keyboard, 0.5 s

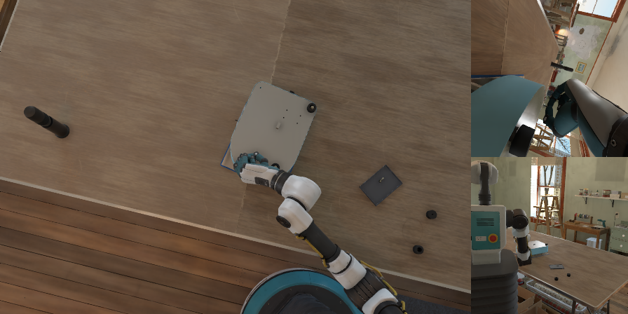R 33 1150 236, -26 46 85, -96 0 -29, 0, tips 19 41 106, 19 54 108, 7 45 63, -10 43 56, -22 42 51. Base. Camera 1259, 0 98 19, 100 0 0

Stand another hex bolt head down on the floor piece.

> f5 thumb -2 -7 6 index -2 8 7
